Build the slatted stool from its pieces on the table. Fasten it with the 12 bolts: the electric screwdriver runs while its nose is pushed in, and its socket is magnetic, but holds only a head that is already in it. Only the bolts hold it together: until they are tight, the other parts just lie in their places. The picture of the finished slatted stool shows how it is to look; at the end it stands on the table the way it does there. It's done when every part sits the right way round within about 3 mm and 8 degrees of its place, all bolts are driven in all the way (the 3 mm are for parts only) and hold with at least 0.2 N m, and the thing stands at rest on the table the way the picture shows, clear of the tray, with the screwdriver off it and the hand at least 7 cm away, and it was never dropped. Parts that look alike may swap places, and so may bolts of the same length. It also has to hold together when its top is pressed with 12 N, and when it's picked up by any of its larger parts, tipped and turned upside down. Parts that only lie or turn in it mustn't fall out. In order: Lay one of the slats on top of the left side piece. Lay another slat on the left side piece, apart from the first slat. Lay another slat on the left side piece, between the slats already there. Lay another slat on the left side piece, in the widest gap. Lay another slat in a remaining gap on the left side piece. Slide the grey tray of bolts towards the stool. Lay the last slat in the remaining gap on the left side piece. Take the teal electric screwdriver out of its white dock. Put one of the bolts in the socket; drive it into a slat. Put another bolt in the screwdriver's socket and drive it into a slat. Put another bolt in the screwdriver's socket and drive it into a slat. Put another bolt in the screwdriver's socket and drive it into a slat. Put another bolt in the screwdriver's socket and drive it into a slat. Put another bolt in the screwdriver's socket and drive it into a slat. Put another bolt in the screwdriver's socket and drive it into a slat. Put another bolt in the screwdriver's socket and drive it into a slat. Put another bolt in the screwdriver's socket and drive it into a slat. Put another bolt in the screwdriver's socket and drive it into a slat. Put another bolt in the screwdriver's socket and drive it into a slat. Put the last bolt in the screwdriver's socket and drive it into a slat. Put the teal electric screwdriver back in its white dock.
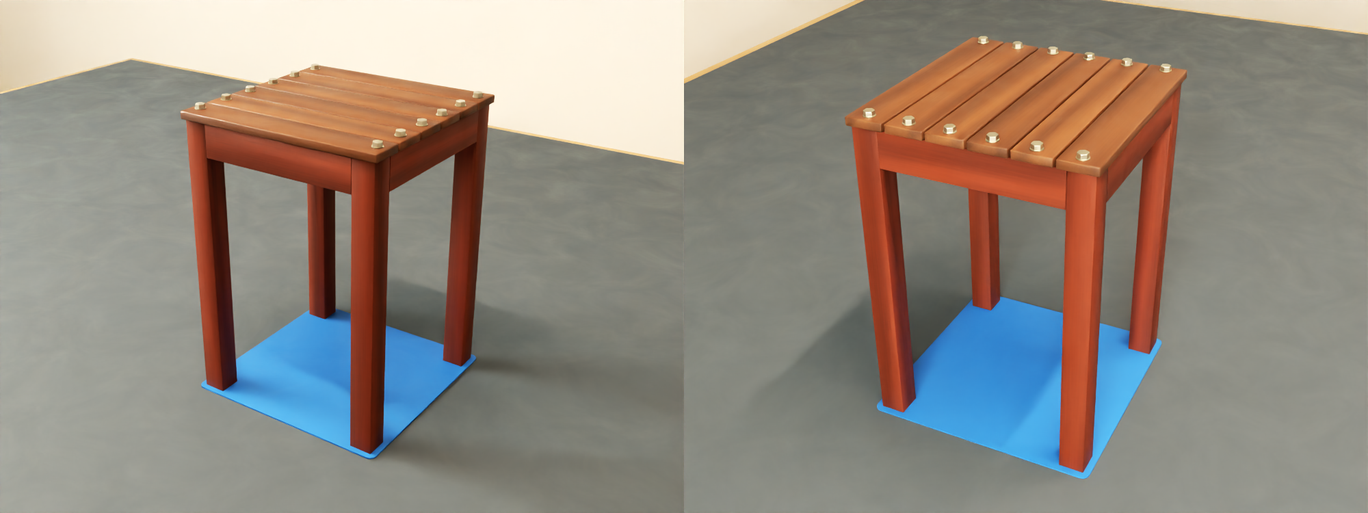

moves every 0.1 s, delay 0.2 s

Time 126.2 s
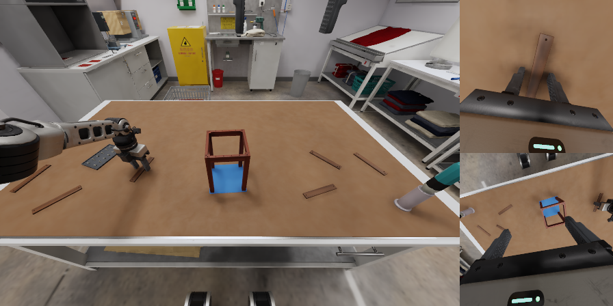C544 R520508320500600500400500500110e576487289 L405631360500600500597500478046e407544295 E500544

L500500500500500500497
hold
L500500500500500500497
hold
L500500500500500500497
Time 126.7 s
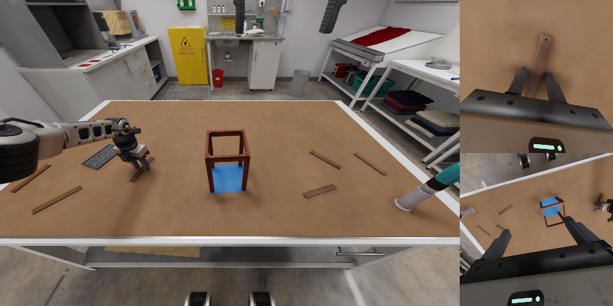C544 R520508320500600500400500500110e576487289 L405631360500600500597500478037e407544295 E500544

hold
L500500500500500500497
hold
L500500500500500500497
hold
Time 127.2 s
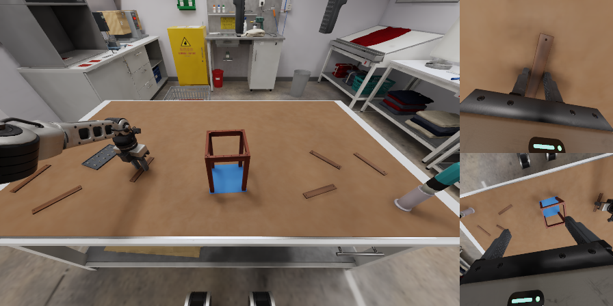C544 R520508320500600500400500500110e576487289 L405631360500600500597500478031e407544295 E500544

L500500500500500500497
hold
L500500500500500500497
hold
L500500500500500500497
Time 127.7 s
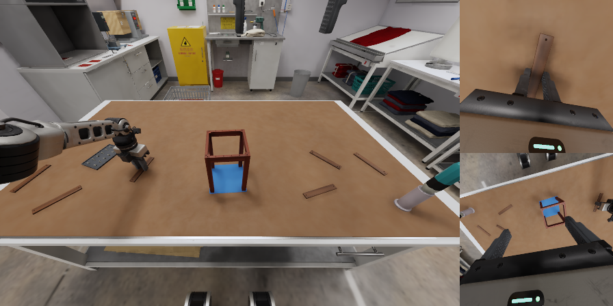C544 R520508320500600500400500500110e576487289 L405631360500600500597500478022e407544295 E500544

hold
L500500500500500500497
R501501500
R504506501500502500500e506497497 L500498500
R508513502500505500497e512496493 L500496500
R514522502500508500500e519496489 L500492500500500500497
R520530503500510500497e525500489 L500489500
R524537504500512500497 L501484498500501499500
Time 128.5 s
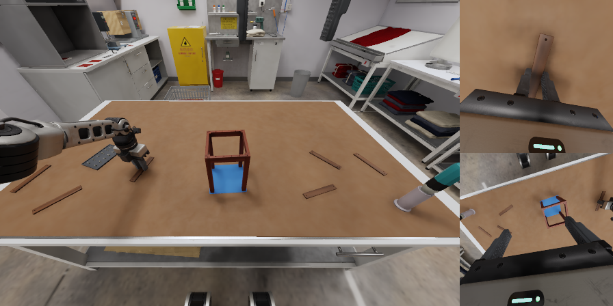C544 R522512320500600500400500504107e581486286 L405630360500600500597500478022e406543295 E500544

R527542505500514500497 L504480495499501497500
R528544506500515500497e529518495 L509475491499502493500
R529544506500515500497 L513469487499504489500
R529543504500515500497 L517464482498506486500
R529543504500515500497 L521460479498506483500
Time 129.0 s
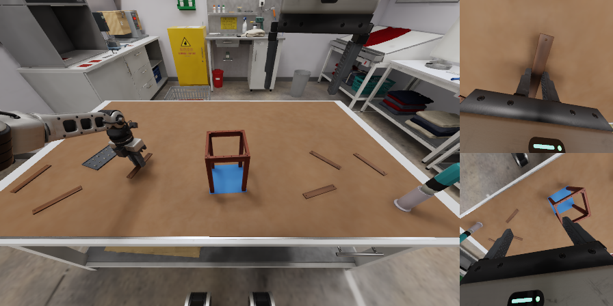C544 R536534323500600500404500529100e596494283 L408620357507600499597493475022e399535290 E500544

R529543504500515500497e523519491 L523458477498507482500
R529542504500515500497 L523456476497507482500
R528542505500514500497 L524455476497507481500
R528543506500514500497 L524454476497507481500
R527544505500515500497e515518492 L522455476497507481500
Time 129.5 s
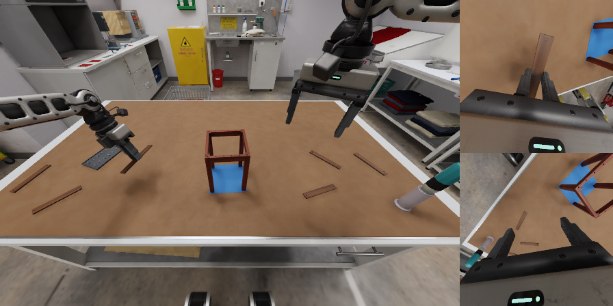C544 R551557325500600500416500554092e609504279 L419597346537593493586463465022e387528279 E500544

R528544505500515500497 L522454476497507481500
R529544505500515500497 L521453476498507481500
R529544505501515500497 L521453476498507482500e492494486
R528543504501515499497 L520456476497506483500
R527543504500514499497 L518461478497506484500
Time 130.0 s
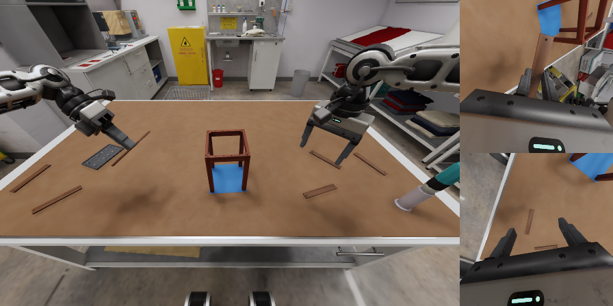C544 R567580328499600499434500575085e616515275 L431572333564575484564436457022e382526270 E500544

R527544505500514500497 L514468482498505486500
R527543506500514500497e504514498 L510476486499504490500
R527540505501514500497 L505488492499502495500
R524536504501513500497 L502497498
R520531503500511500497e502518499
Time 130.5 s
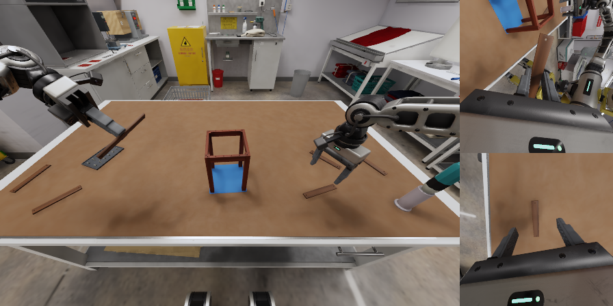C544 R581604330500600500456500590077e619524274 L439555323578558475543422454022e379525266 E500544

R514522503500507500497 Le500499500
R507511501500504500497e501507500
R501502501501501500497
R500501499500500499497
R499499501500500500497
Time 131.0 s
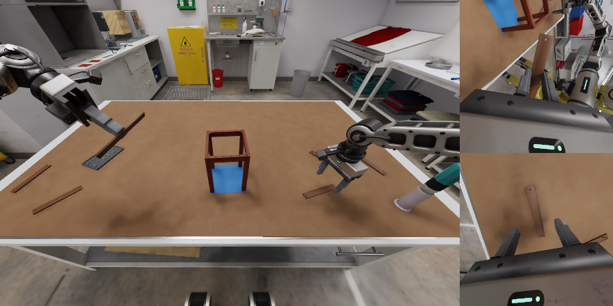C544 R589616331500600500470500595070e619530274 L439555323578557475543422455022e379525266 E500544

R500500500500500500497
R500500500500500500497
R500500500500500500497
R500500500500500500497
R500500500500500500497
